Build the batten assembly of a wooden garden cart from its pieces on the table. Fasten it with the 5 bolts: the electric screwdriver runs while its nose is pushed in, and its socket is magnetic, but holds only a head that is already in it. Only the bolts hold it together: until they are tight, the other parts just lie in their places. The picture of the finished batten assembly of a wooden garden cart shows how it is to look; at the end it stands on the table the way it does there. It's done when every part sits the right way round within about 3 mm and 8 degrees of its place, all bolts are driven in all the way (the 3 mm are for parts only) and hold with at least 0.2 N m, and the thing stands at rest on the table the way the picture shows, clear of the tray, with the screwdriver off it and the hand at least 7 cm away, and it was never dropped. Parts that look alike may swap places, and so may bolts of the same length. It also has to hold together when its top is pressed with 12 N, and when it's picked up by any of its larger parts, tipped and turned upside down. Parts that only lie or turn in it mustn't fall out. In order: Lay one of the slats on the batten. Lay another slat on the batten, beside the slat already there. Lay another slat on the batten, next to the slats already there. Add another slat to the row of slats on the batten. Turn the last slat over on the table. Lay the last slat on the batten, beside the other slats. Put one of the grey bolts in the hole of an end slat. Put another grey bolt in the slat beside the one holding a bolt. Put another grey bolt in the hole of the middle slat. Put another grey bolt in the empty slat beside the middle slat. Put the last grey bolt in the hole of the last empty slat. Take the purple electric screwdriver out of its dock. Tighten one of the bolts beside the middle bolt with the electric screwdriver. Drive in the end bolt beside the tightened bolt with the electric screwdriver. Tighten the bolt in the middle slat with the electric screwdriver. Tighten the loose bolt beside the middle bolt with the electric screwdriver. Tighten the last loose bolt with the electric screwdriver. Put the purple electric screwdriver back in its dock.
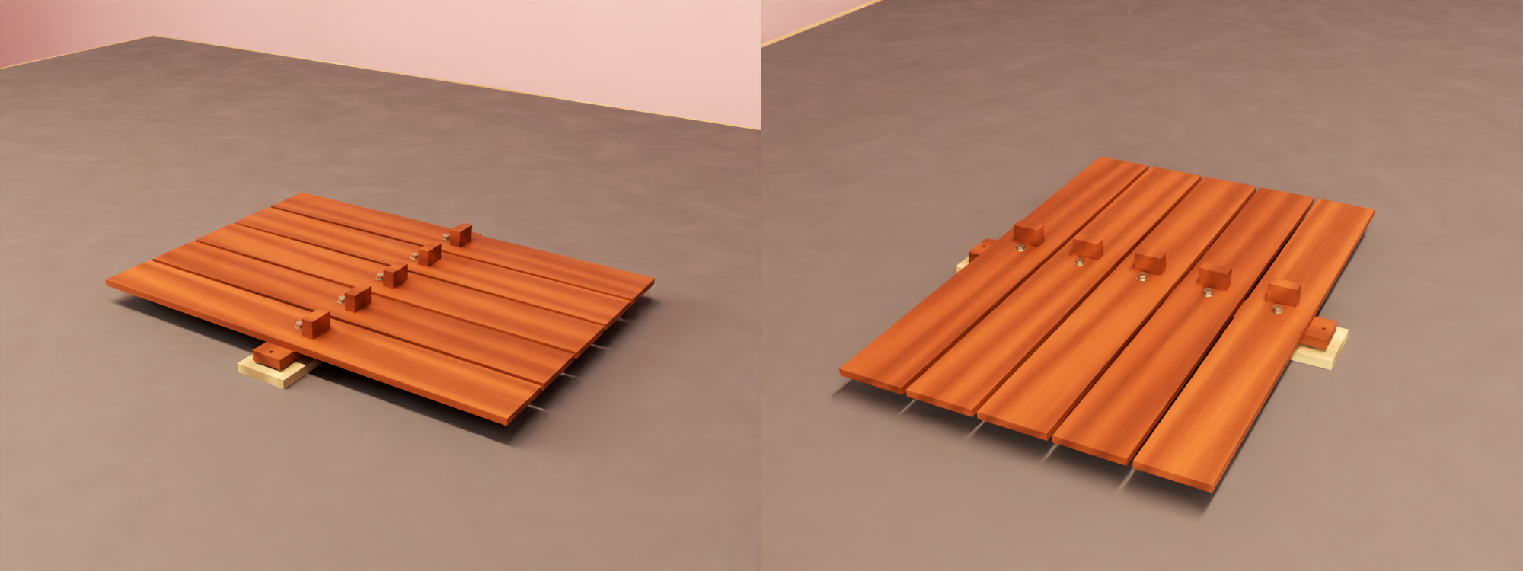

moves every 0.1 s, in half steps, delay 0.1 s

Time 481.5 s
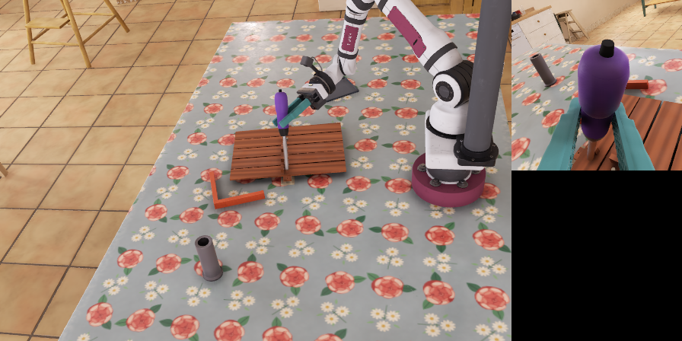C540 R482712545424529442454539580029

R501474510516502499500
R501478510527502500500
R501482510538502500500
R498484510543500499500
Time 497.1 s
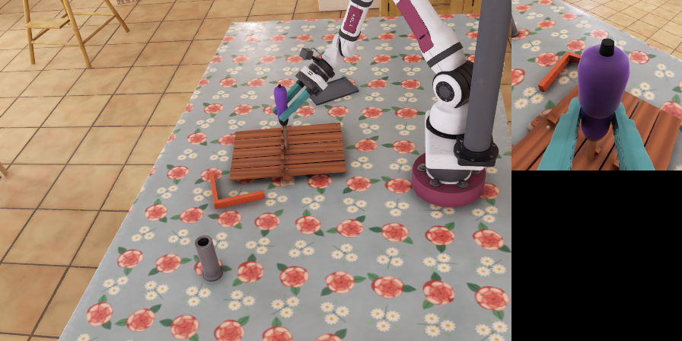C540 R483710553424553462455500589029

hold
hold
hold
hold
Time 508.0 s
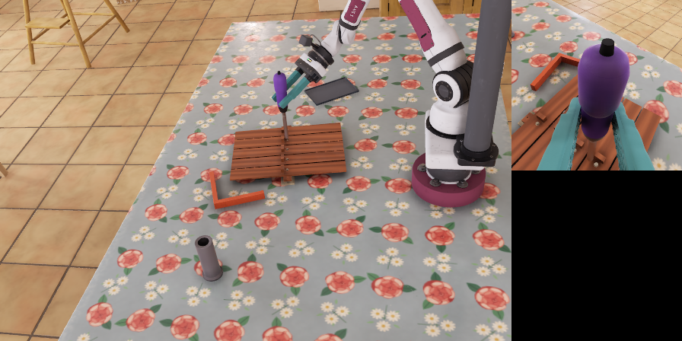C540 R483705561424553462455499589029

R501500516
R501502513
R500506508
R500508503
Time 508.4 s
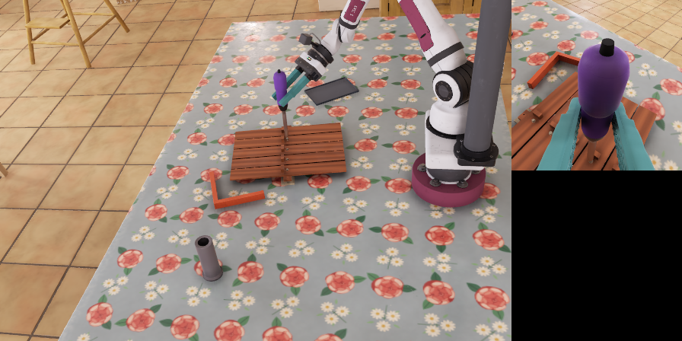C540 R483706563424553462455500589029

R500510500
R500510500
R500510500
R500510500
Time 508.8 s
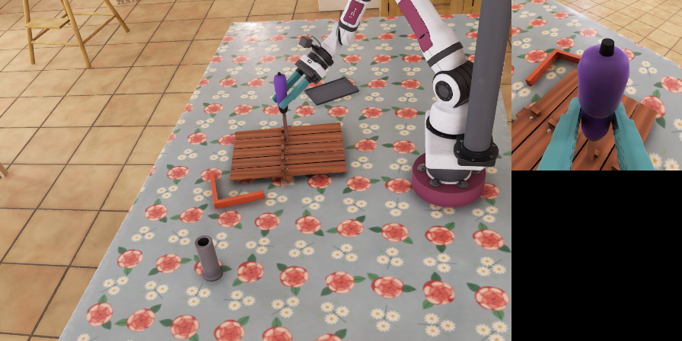C540 R483708563424553462455499589029

R500512500
R500510500
R501508499
R501508499
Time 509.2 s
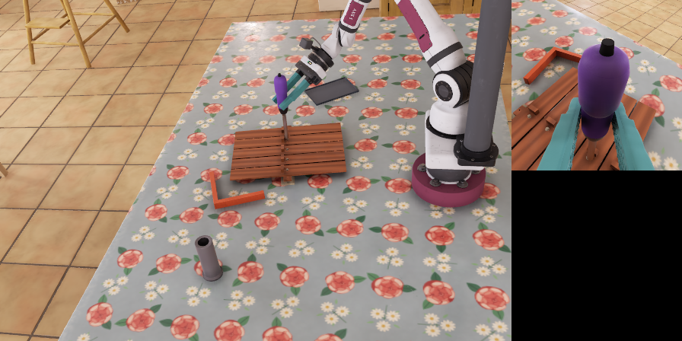C540 R483709564424554463455498589029

R500510494
R497510497
hold
R500512500
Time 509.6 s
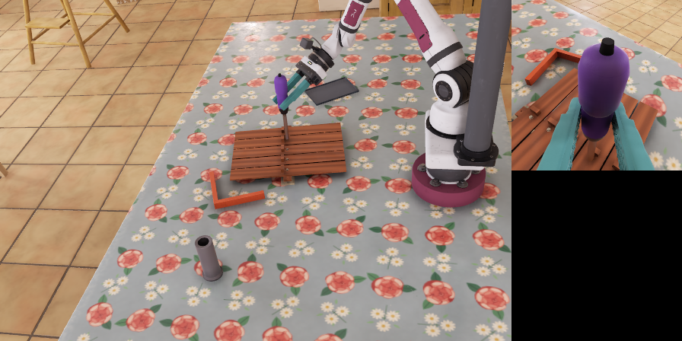C540 R483709563424552462455500589030

R501510499
hold
R501510499
hold
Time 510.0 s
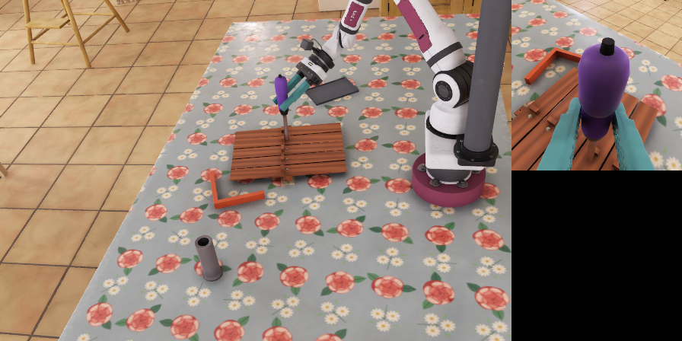C540 R483709563424552462455500589029

R499512499
hold
hold
R501512499
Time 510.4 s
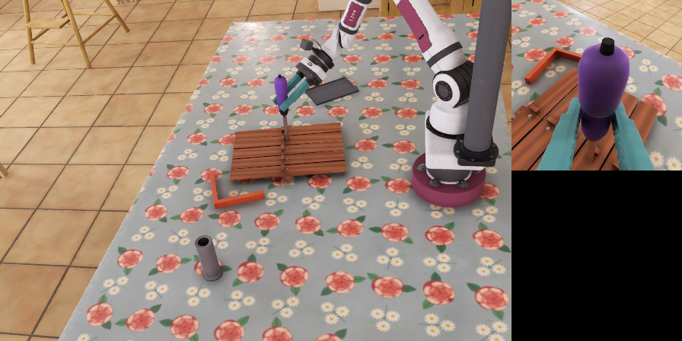C540 R483710563424552462455500589029

hold
hold
R499512499
hold
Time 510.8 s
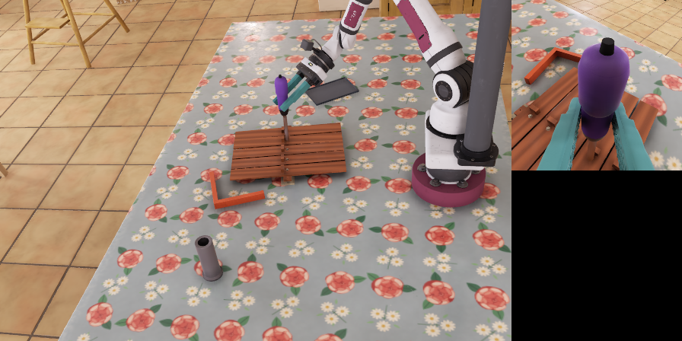C540 R483710563424552462455500589029

R500514497
hold
hold
hold
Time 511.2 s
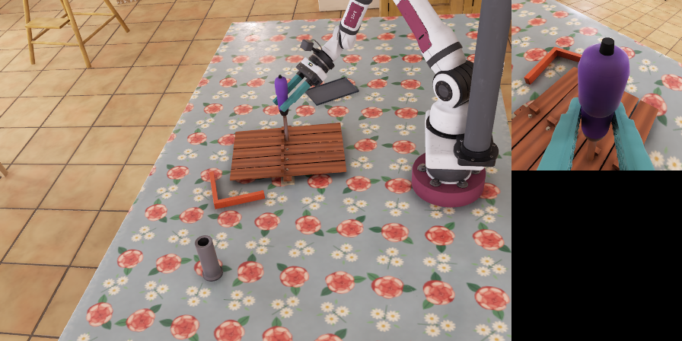C540 R483710563424552462455500589029

hold
hold
hold
hold
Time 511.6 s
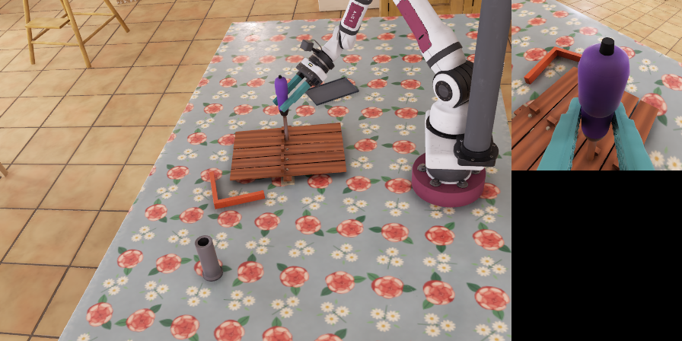C540 R483710563424552462455500589029

hold
hold
hold
hold
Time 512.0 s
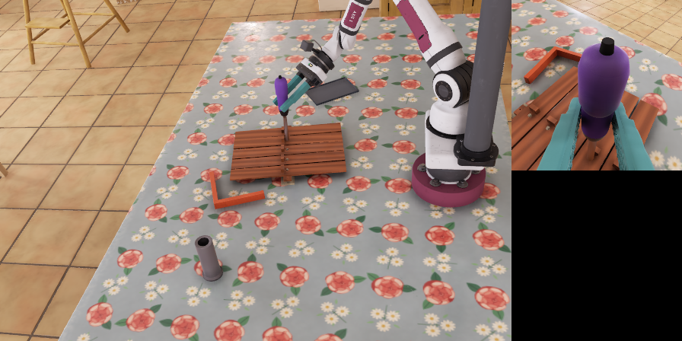C540 R483710563424552462455500589029

hold
hold
hold
hold
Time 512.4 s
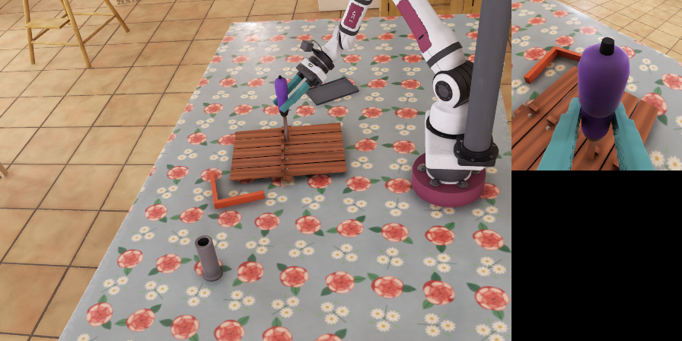C540 R483710563424552462455500589029

hold
hold
hold
hold
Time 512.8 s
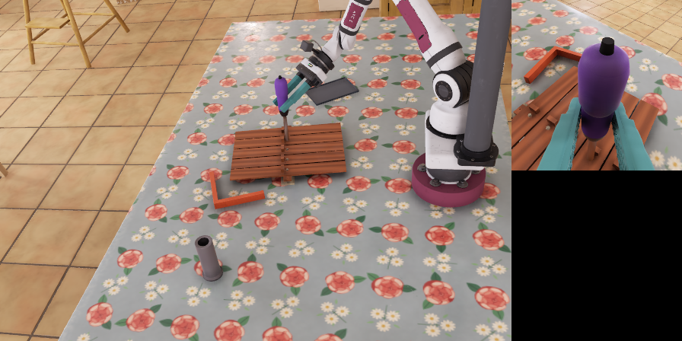C540 R483710563424552462455500589029

hold
hold
hold
hold
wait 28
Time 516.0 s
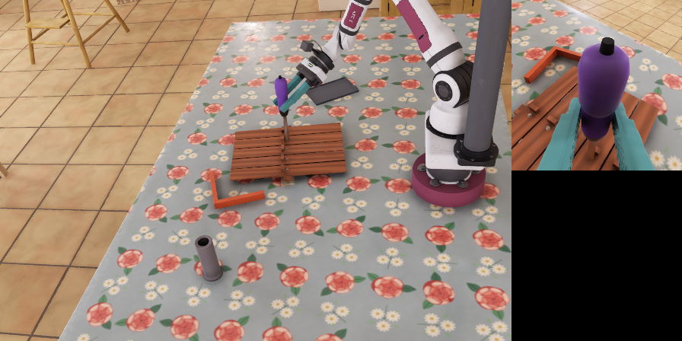C540 R483710563424552462455500589029

hold
hold
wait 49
R500504503497500500500
R501496510492500500500
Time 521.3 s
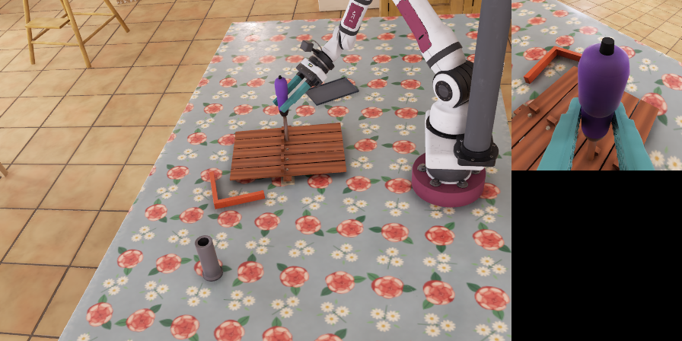C540 R483710563424552462455500589029

R500494524479500501500
R501500543463502501500
R502508552455502501500
R502512555455502501500
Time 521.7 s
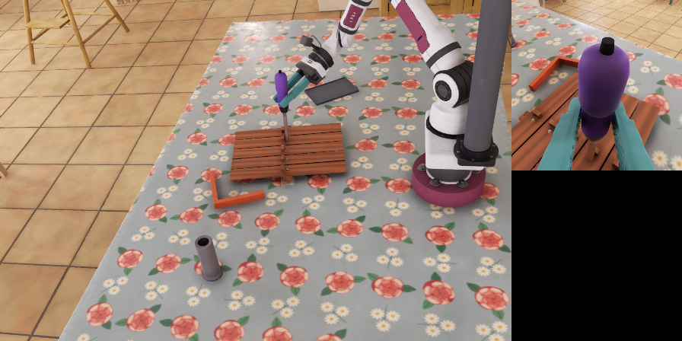C540 R484710569424543452455518587029

R501514545463502501500
R500512533476502500500
R499500520490502501500
R500486511
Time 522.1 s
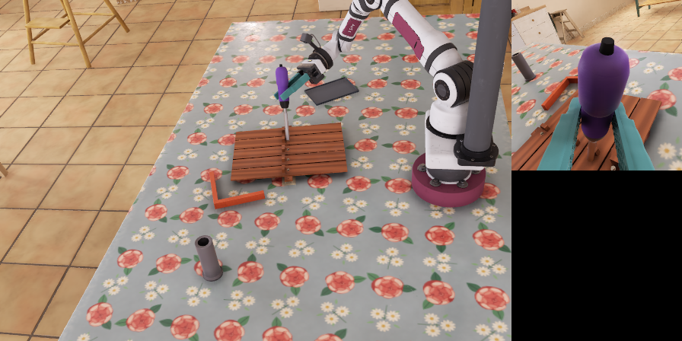C540 R484712577424528442454540579029

R499474501510502499500
R500474492521502499500
R499480484533502500500
R499484479540500499500
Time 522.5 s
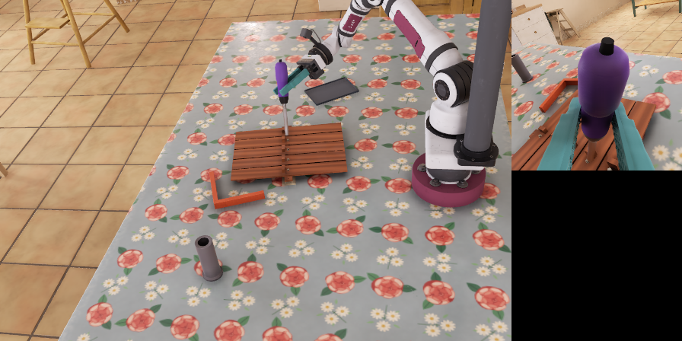C540 R484708577423535447456531584029

R500488476541498498500
R498490477538498497500
R499494482531498498500
R501496486521498499500
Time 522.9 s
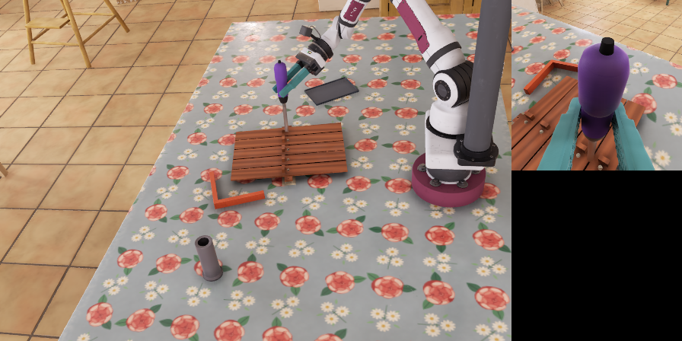C540 R484705573423549459456507590029

R500498492513498499500
R500498497506498500500
hold
hold
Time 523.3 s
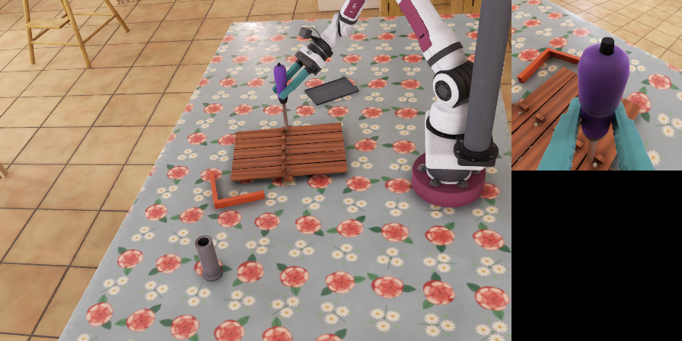C540 R484705571424553462455499589029

R500500500
hold
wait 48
R497500500501500499500
R493502501506500492500
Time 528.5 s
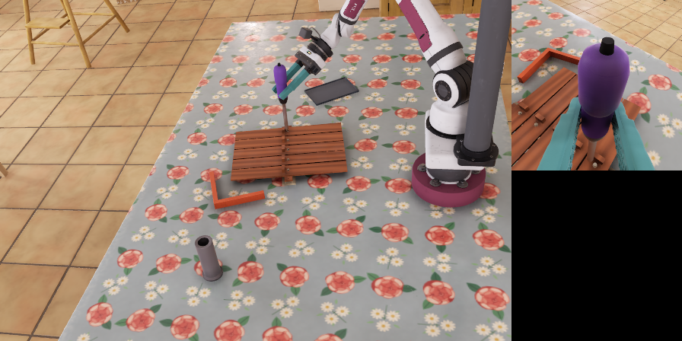C540 R483705571424553462455499589029

R487502501509500486500
R486502502509500486500
R490504504507500490500
R496506501
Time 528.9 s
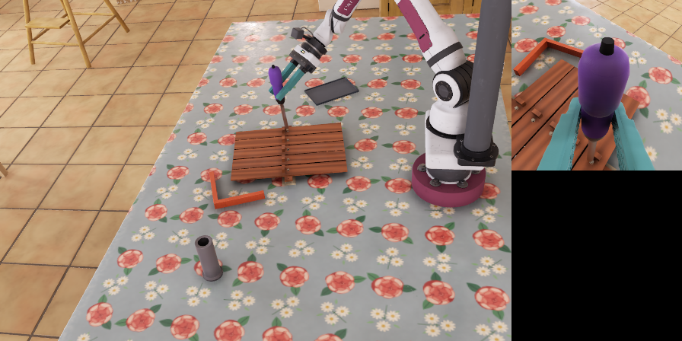C540 R481706571429562465454498589029

R500508500
R501510501
R501510501
R501510501
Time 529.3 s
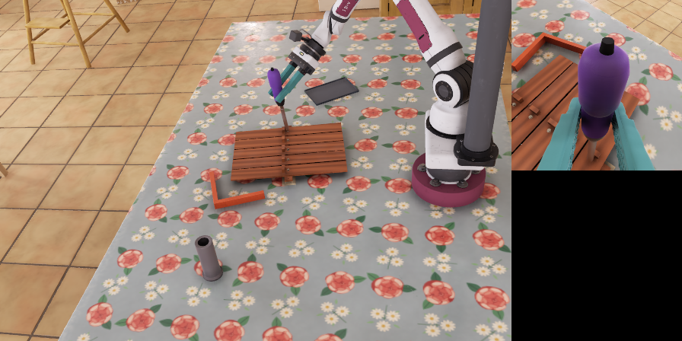C540 R481708572430562465454498589029

R501510501
hold
R506506503497500503500
R517502509491500514500
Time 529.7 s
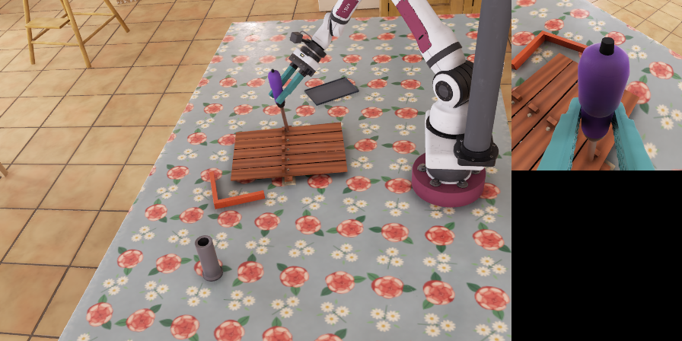C540 R481709572429561465454498589029

R521502514487500518500
R514506509491500511500
hold
R500508500500500500500
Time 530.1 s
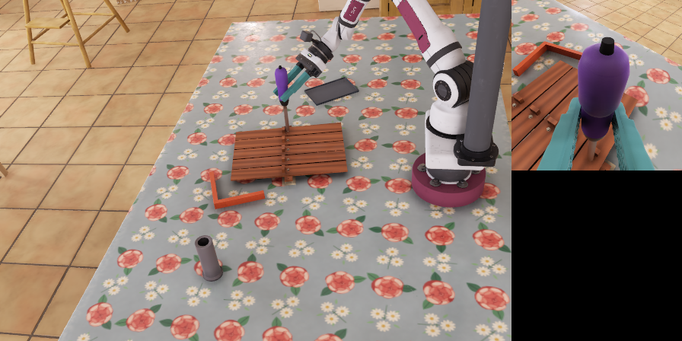C540 R484709574424553462455500589029

R500510500
hold
hold
R500510500
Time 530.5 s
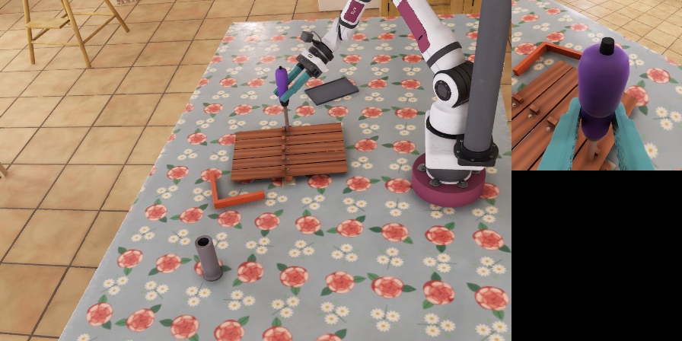C540 R484710574424552462455500589029

hold
R500512500
hold
R500514497
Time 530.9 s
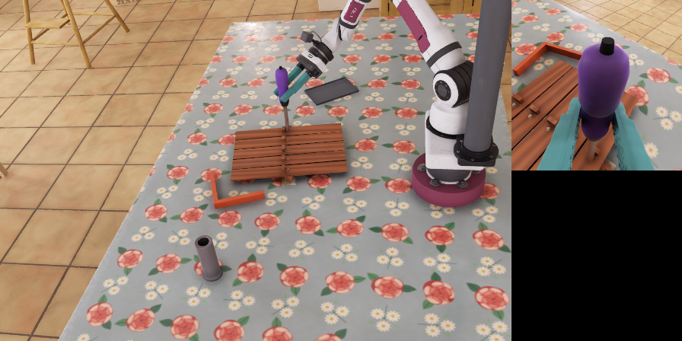C540 R484710574424552461455500589029

hold
hold
R499514499
hold
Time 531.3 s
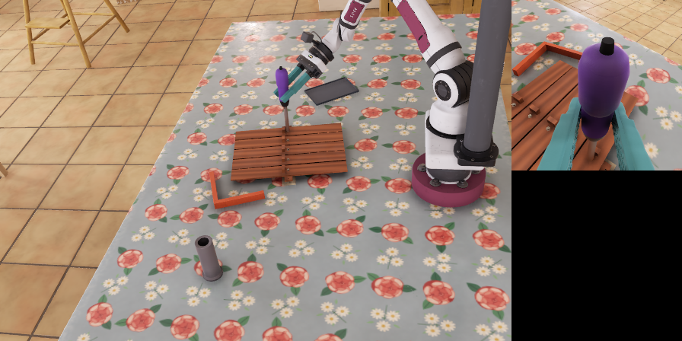C540 R484710574424552462455500589029

R499516499
hold
hold
R499516499
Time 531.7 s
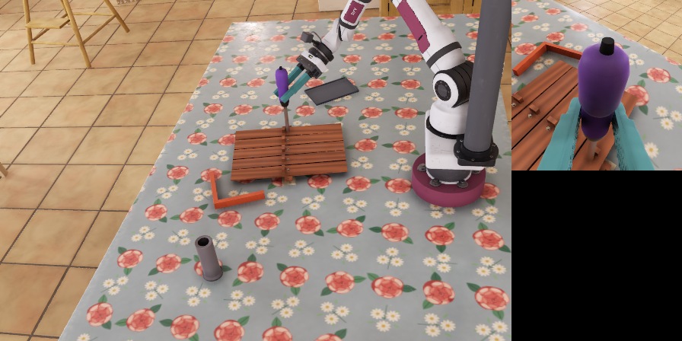C540 R484710574424552461455500589029

hold
R500516497
hold
hold
